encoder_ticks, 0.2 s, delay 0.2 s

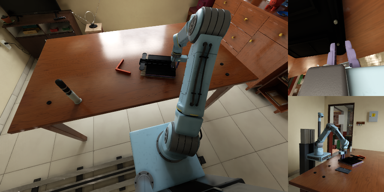R joints 26 40 7 93 -22 59 -10, 562 -195 64, -6 2 -100, -37 -93 0, 22. Torso joints 415. Base. Camera 7 168 628, 52 -13 -84, -24 -97 0
2343,2507,2130,3111,1797,2719,1931,22,415,0,0,2048

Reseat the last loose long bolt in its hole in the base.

2342,2507,2130,3111,1797,2719,1932,14,414,0,0,2048
